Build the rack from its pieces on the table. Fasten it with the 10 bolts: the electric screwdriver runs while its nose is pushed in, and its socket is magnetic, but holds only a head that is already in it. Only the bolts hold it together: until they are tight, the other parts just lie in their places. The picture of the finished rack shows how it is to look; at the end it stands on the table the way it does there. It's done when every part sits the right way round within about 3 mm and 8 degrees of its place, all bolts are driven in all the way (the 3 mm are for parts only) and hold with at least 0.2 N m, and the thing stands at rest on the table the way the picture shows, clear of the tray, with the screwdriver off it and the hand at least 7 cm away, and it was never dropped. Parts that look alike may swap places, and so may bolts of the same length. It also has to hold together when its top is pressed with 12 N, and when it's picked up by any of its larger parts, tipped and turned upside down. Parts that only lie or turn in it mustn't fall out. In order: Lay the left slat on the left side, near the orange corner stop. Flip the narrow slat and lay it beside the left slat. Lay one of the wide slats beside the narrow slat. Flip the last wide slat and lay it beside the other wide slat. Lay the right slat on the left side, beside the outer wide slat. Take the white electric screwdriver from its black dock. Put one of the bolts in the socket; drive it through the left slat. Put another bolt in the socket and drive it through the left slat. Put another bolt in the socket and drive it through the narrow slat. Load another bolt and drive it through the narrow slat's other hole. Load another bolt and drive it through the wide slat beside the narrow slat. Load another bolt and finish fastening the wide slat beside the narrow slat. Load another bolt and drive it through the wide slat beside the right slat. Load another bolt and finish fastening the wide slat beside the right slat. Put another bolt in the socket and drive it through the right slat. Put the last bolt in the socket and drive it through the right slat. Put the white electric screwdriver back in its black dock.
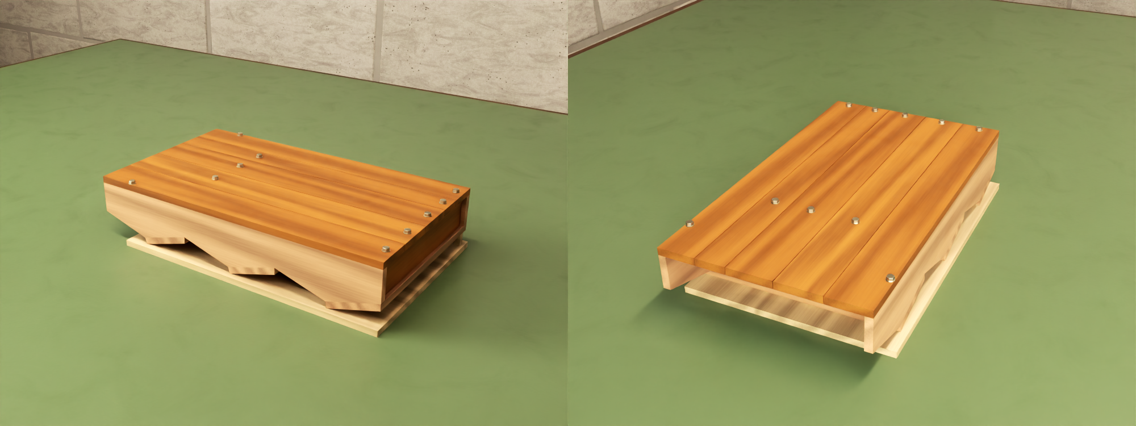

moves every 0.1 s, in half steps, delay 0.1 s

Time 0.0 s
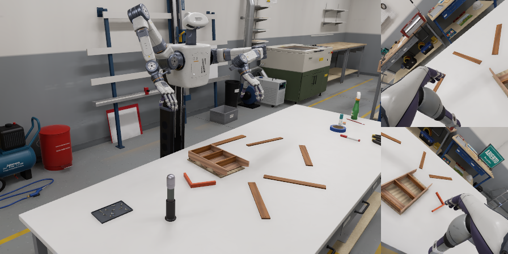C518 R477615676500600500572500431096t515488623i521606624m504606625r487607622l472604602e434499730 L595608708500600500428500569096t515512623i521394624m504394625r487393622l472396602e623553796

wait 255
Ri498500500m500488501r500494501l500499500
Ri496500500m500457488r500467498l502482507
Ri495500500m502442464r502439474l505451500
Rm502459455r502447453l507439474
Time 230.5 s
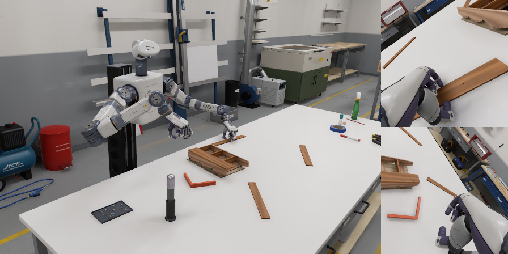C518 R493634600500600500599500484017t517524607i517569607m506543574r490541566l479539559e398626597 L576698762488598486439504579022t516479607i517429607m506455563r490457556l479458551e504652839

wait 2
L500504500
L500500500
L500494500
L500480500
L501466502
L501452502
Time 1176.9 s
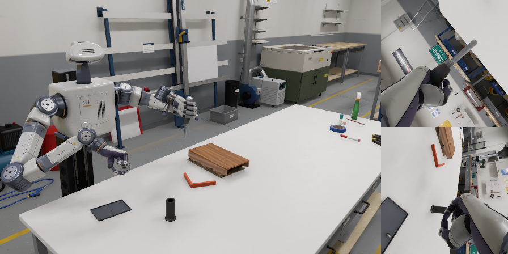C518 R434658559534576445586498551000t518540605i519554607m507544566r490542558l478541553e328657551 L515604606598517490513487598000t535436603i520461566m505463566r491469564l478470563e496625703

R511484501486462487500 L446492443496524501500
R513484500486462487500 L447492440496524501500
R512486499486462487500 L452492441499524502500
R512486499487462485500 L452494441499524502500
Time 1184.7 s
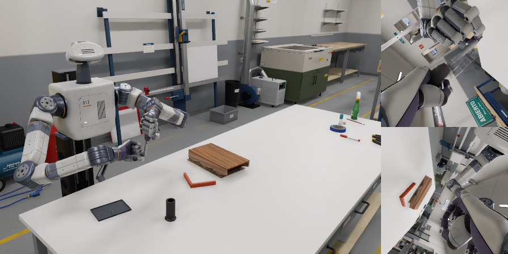C518 R457640566596524516484500599000t518541605i519554607m507544566r490542558l478541553e343654549 L472610556561517423579496561000t535436603i520461566m505463566r491469564l479470563e492631676

L485498490494538500500
L487498491494532500500e518442520
L494498495i500494493
L502500499498502501500e506482507
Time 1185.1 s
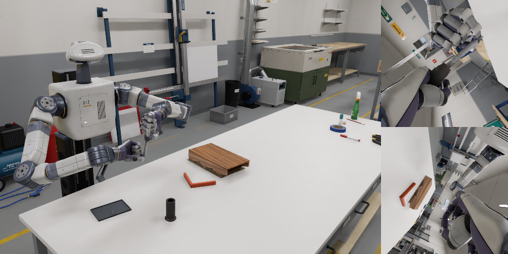C518 R457640566596524516484500599000t518541605i519554607m507544566r490542558l478541553e343654549 L468610553540513409592497540000t535436603i520461566m505463566r491469564l479470563e495621681

L507502504502488501500
L510504507504474501500
L512502511507464502500
L512504511507458502500
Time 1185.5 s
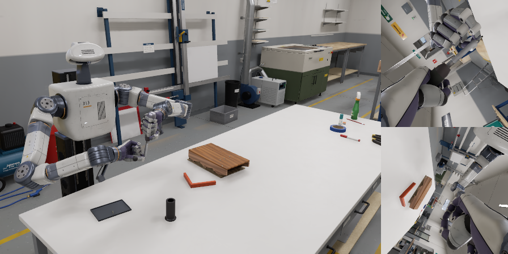C518 R457640566596524516484500599000t518541605i519554607m507544566r490542558l478541553e343654549 L470610554544514411590497544000t535436603i520461566m505463566r491469564l479470563e496622681

L510502512506458500500
L510504512506458500500
L508502514507458502500i500494492
L507502517507456502500
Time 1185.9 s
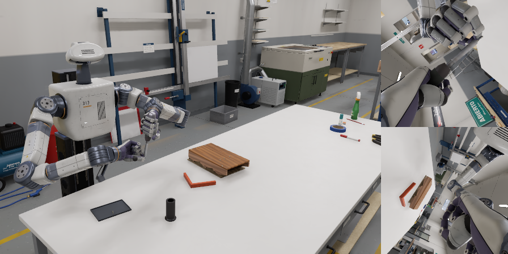C518 R457640566596524516484500599000t518540605i519554607m507544566r490542558l478541553e343654549 L473611557568519429573495569000t535436603i520461566m505463566r491469564l479470563e491630673

L505502517506456500500
L504502515506458500500
L504502515507458502500
L503502518507458502500
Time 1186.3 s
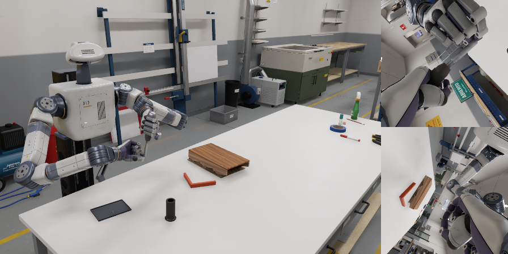C518 R457640566596524516484500599000t518540605i519554607m507544566r490542558l478541553e343654549 L475611560583522449554493584000t535436603i520461566m505463566r491469564l479470563e488631667

L501502518507458502500
L501500516507458502500
R500500500 L499500517509458502500
L496500516509458502500r498489492
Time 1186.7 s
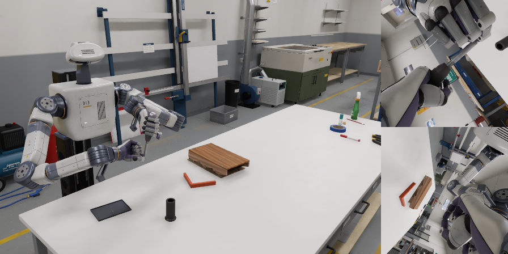C518 R457640566596524516484500599000t518541605i519554607m507544566r490542558l478541553e343654549 L476612565593525474529489595000t535436603i520461566m505463566r491469564l479470563e484629657

L496500516509458502500
L496500516507458502500
L496498514507464502500
L496498509504478501500
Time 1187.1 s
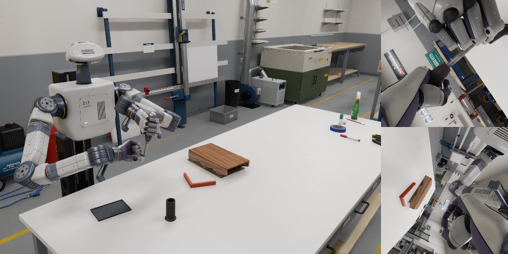C518 R457640566596524516484500599000t518541605i519554607m507544566r490542558l478541553e343654549 L476612569596527502503484599000t535436603i520461566m505463566r491468564l479470563e479626648

hold
hold
hold
hold
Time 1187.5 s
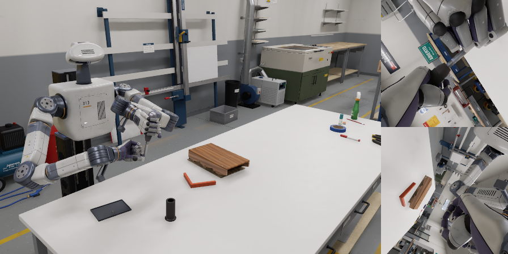C518 R457640566596524516484500599000t518541605i519554607m507544566r490542558l478541553e343654549 L476612570596527512493482598000t535436603i520461566m505463566r491468564l479470563e476625644

Lr499490491
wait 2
Rr500500501
Rt499501500i500499500m500500501l501499501
hold
Rt499500500m500500502r500500501l501499502
R500500500r500499502 Ll499489486
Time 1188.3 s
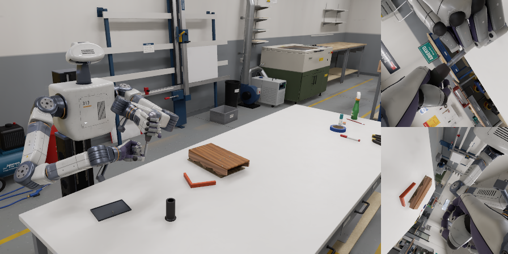C518 R457640566596524516484500599000t518541606i519554607m507544568r490542560l479540555e343654549 L476612570596527512493482598000t535436603i520461566m505463566r491469564l479470563e476625644

R500504500l500500501
R498512501t500501500m499500501l500500501 Lm500492493
R496520501
R496526499m500500501 L498498501l499489485
R495530497m500500501r500500501
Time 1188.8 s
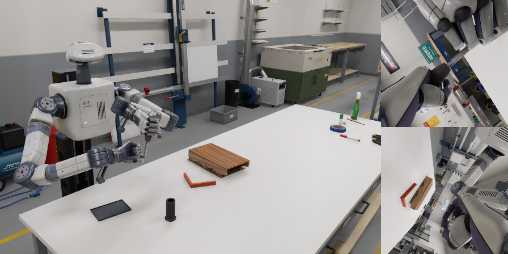C518 R457642566596524516484500599000t517541606i519554607m506544569r490541561l479540556e343655549 L476612570596526512493482598000t535436603i520461566m506463566r491468564l478470563e476625644

R496526499 L498498501499500502500m499492494
R496516501m500500501
R500498500
hold
